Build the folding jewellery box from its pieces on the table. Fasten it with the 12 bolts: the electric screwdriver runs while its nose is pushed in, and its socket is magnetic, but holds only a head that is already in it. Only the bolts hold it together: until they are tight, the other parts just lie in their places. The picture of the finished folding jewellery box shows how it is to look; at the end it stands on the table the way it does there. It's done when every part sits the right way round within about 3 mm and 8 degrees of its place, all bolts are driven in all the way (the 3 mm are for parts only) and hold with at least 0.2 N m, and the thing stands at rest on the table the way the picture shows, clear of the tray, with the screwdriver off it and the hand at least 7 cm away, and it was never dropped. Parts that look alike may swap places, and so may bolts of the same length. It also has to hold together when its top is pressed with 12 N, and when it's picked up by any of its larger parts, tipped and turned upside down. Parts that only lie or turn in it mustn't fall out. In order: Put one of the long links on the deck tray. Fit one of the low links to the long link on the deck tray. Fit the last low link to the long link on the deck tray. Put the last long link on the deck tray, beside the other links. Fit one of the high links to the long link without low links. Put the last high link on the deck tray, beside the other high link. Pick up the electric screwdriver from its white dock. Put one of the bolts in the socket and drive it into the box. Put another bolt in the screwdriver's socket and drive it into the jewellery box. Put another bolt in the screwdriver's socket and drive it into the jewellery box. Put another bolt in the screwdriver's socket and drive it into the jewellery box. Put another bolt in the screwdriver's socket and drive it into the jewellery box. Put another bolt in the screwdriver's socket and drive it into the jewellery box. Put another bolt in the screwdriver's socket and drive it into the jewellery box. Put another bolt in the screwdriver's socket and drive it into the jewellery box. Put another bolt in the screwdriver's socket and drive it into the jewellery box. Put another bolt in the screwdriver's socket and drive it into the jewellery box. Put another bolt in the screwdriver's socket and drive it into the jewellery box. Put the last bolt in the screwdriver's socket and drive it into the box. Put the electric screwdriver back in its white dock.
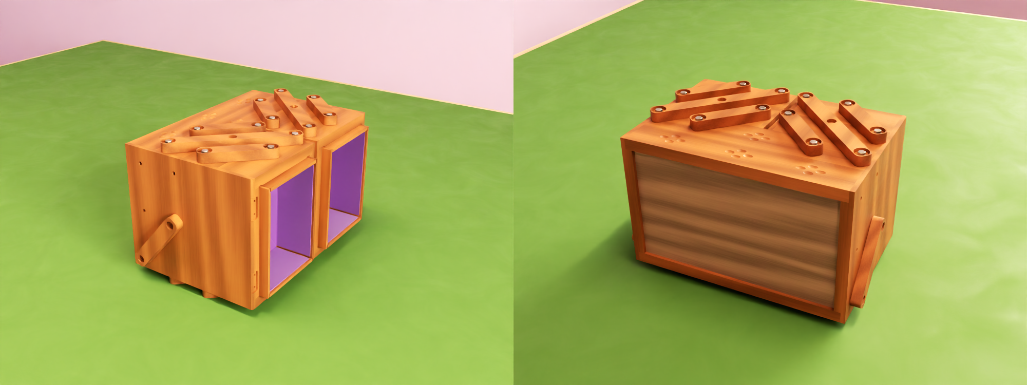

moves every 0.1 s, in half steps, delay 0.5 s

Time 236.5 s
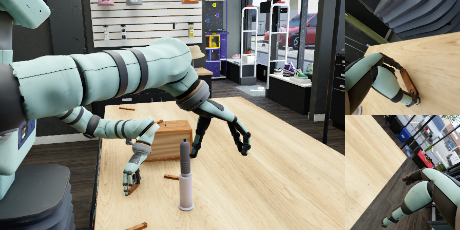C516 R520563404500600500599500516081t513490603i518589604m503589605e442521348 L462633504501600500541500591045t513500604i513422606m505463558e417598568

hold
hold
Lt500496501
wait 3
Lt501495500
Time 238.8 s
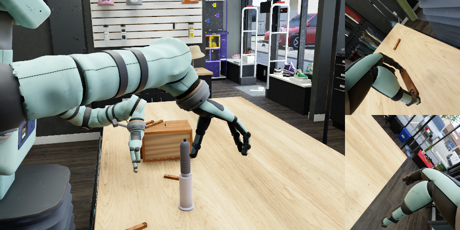C516 R520563404500600500599500516081t513490603i518589604m503589605e442521348 L465615514501600500481500598045t513500605i512422605m505463558e408592579

L505474527500464500500
L507476528500464500500
L507478531500464500500
L507478531500464500500
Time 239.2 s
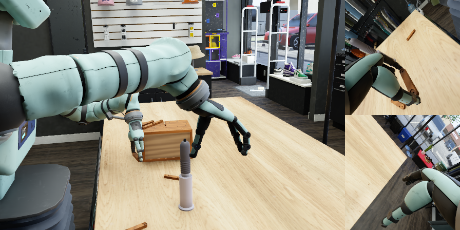C516 R520563404500600500599500516081t513490603i518589604m503589605e442521348 L467609519501600501457500590045t513500605i512422605m505463558e405589583

L507478531500464500500e490488510
L507478531500464500500
L508476532501464499500t501496500
L508476532501464499500
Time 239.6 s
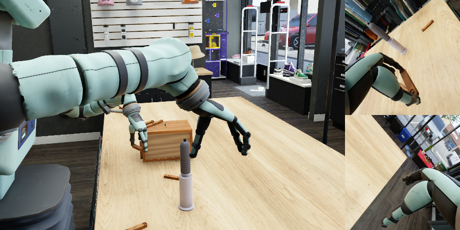C516 R520563404500600500599500516081t513490603i518589604m503589605e442521348 L469603526500600501431500572045t513500605i512422605m505463558e401584588

L507478531500464500500
L505480532500462500500t500496500
L507482534500462500500e500486506
L510484534501464499500
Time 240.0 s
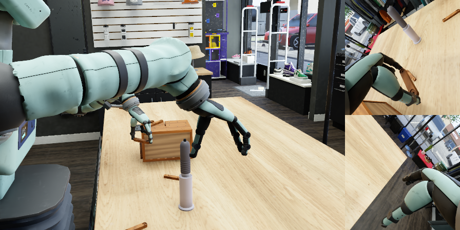C516 R520563404500600499599500516081t513490603i518589604m503589605e442521348 L471599533500600501413500550045t513500605i512422605m505463558e399580591

L510484534501464499500
L508486535500464500500
L508488535500464500500
L510486536501464499500
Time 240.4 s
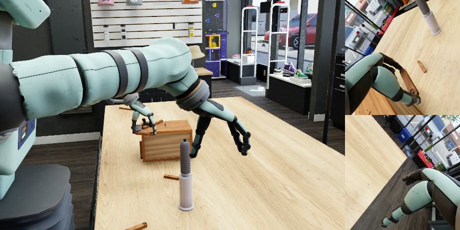C516 R520563404500600499599500516081t513490603i518589604m503589605e442521348 L473595540500600501403500523045t513500604i512422605m505463558e398575593

L510486536501464499500
L507488537500464500500
L507490537500464500500
L507494537501462501500t499496501e514490499
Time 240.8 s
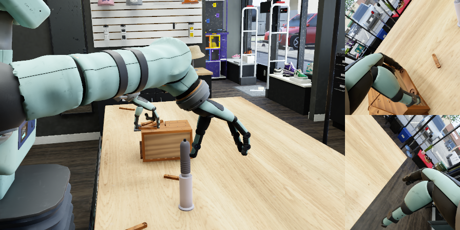C516 R520563404500600499599500516081t513490603i518589604m503589605e442521348 L475592548500600500400500495045t513500604i512422605m505463558e398570595

L508498538501462501500
L509504541500464500500
L509508544501464499500
L510514545501464499500
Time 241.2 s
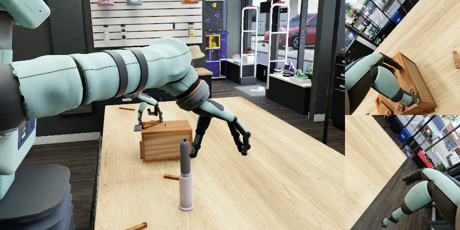C516 R520563404500600499599500516081t513490603i518589604m503589605e442521348 L478590557500600500405500468045t513500604i512422605m505463558e400565596

L510516542501466499500
L508516538501470501500t501496500
L507512531500476500500
L504508520501484499500
